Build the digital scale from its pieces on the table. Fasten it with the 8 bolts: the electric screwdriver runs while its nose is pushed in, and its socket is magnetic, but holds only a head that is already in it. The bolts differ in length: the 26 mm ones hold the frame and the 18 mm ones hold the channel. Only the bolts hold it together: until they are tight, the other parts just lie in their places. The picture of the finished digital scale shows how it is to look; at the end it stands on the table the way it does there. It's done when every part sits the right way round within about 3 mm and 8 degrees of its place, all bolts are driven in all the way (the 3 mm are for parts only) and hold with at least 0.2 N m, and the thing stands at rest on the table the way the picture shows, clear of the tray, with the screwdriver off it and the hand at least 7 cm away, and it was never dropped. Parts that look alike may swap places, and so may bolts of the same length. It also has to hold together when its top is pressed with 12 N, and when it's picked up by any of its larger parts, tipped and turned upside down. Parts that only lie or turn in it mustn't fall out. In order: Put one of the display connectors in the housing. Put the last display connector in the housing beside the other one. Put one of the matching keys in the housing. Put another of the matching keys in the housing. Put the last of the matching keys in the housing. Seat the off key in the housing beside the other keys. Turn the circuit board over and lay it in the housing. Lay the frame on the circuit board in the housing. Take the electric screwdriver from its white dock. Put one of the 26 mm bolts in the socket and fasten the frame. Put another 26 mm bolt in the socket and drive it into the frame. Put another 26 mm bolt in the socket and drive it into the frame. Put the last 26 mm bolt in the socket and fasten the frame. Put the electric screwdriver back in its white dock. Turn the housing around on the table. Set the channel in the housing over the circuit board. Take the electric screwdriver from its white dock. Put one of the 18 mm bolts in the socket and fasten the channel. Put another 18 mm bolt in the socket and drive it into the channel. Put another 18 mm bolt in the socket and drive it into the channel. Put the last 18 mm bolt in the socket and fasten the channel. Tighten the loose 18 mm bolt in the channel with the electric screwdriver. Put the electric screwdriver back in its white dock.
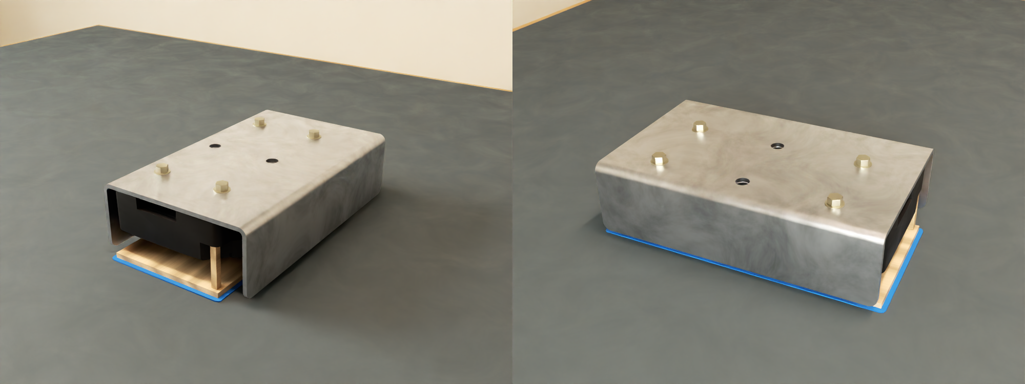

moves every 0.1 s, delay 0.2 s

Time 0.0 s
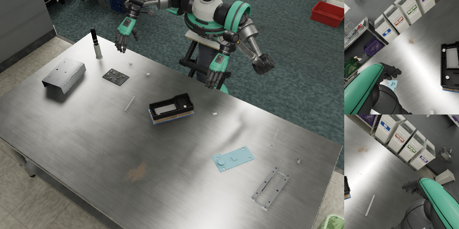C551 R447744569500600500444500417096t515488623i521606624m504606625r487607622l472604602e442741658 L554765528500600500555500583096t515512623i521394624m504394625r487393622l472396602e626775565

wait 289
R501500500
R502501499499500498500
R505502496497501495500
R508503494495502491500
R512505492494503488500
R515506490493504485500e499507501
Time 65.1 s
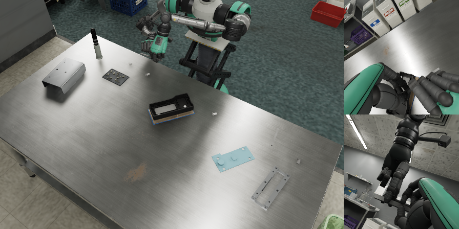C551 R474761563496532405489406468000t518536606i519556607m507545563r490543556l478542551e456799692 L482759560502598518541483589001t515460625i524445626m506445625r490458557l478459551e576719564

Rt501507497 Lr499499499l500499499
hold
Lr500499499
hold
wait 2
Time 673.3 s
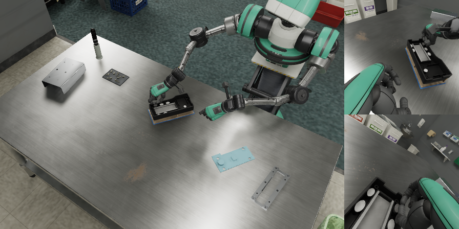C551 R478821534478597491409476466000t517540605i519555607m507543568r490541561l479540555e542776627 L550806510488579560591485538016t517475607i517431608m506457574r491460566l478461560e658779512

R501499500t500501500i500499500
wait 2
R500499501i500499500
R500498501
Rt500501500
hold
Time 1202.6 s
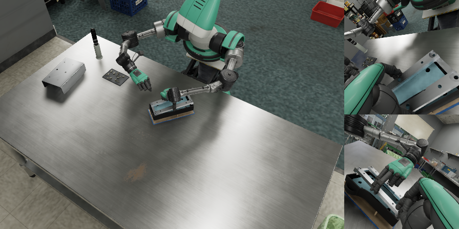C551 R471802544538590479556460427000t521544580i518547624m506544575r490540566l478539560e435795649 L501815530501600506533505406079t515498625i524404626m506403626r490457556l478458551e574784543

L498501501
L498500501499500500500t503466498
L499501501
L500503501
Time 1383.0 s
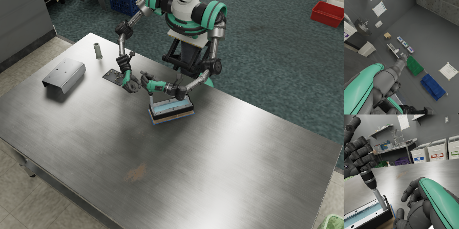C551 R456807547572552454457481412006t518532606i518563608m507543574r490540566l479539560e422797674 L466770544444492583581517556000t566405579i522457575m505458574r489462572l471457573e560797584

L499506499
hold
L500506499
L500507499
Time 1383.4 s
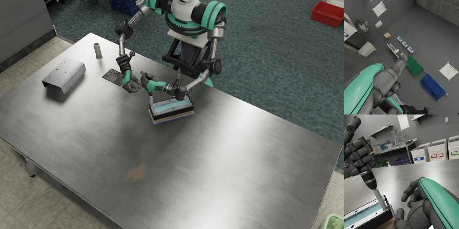C551 R456807547572552454457481412006t518532606i518563608m507543574r490540566l479539560e422797674 L466770544444492583581517556000t566405579i522457575m505458574r489462572l471457573e559797585

hold
hold
hold
L500506498
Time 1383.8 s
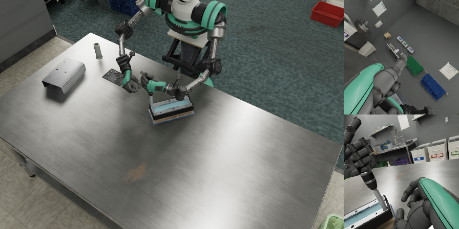C551 R456807547572552454457481412006t518532606i518563608m507543574r490540566l479539560e422797674 L466771544444492583581517556000t566405579i522457575m505458574r489462572l471457573e560798585

hold
L500506499
L500507499m500500495
Lm500500495
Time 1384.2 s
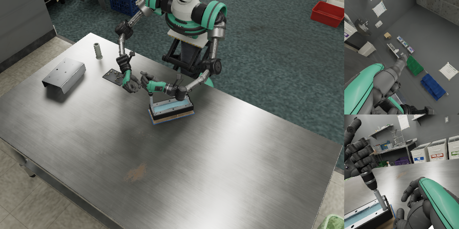C551 R456807547572552454457481412006t518532606i518563608m507543574r490540566l479539560e422797674 L466771544444492582581517556000t567405579i522457575m505458574r489461572l471456574e560798585

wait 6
L499507498
hold
hold
hold
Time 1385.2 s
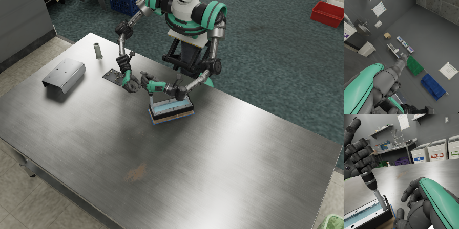C551 R456807547572552454457481412006t518532606i518563608m507543574r490540566l479539560e422797674 L466771544444492583581518556000t567405579i522457575m505459574r489461572l471457574e559797585

hold
Le456517526
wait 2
L500503499
L501500499e504499498
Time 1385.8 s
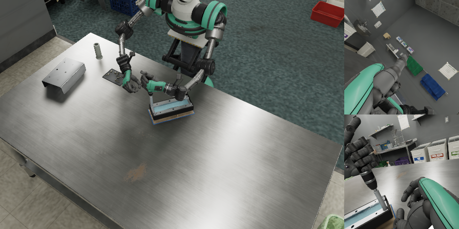C551 R456807547572552454457481412006t518532606i518563608m507543574r490540566l479539560e423797674 L466771544444491582581517557000t567405579i522457575m505458574r489461572l471457574e548801590

L501497499
L500495499e505498497
L500492499
L501486500
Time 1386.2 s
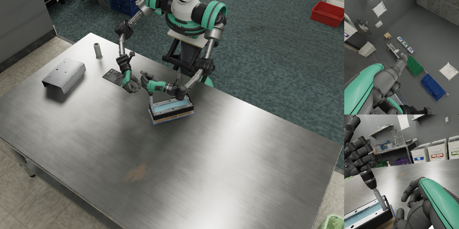C551 R456807546572553454457481412006t518532606i518563608m507543574r490540566l479539560e423797674 L466770544444491583581517556000t567405579i522457575m505459574r489461572l471457574e550801589

L501482501
L501484501
L501490501
hold
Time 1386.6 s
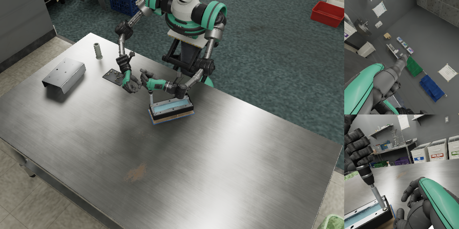C551 R456807546572553454457481412006t518532606i518563608m507543574r490540566l479539560e422797674 L466764544444490583581517556000t567405579i522457575m505459574r489462572l471457573e550799588

hold
hold
hold
hold
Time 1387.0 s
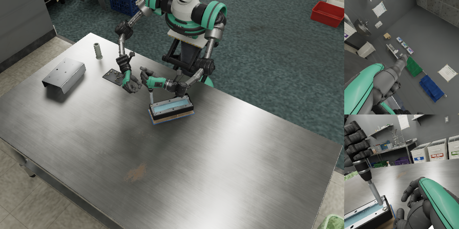C551 R456807546572553454457481412006t518532606i518563608m507543574r490540566l479539560e422797674 L466763544444491583581516556000t567405579i522457575m505459574r489462572l471457573e550799588

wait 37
R500498500 L500497501
Re497503499 Le501504498
R501498501e495508499 Le501510496
R500500501500500501500e493513498 Le500516494
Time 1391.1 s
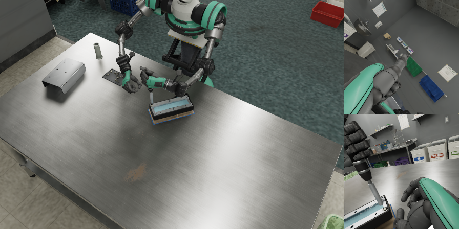C551 R456807546572552454457481412006t518532606i518563608m507543574r490540566l479539560e422797674 L466762544444491583581516556000t567405579i522457575m505459574r489462572l471457573e550800588

Re492514497 Le499517493
R500499500e493514497 L500498500e498516493
R501498500e495511497 L500498501e499513494
R501499501 L501499501
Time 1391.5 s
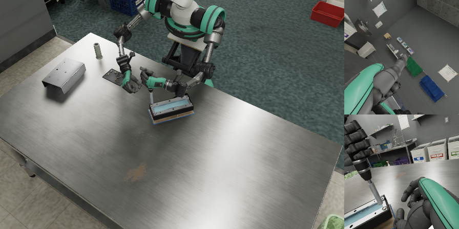C551 R455807546571553454457481412006t518532606i518563608m507543574r490540566l479539560e419803673 L466763543444491582581516557000t567405579i522457575m505459574r489462572l471457573e549807585

L501498501
hold
hold
hold
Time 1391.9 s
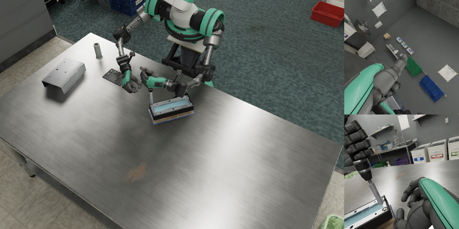C551 R456807547571553454458480412006t518532606i518563608m507543574r490540566l479539560e418804672 L466762544444491583581517556000t567405579i522457575m505459574r489462572l471457573e549808584

R500500500
hold
hold
hold
hold
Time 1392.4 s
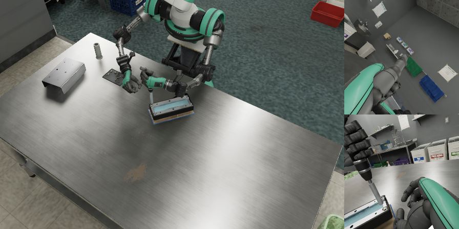C551 R456807546571553454458481412006t518532606i518563608m507543574r490540566l479539560e418804672 L466762544444490583581516556000t567405579i522457575m505459574r489462572l471457573e549808584

R498500503499497501500 L502498500
R493499510497492503500 L504495499
R488498517495486506500 L508490498
R484498522493480508500 L511486497
R482497525491477509500 L514484496
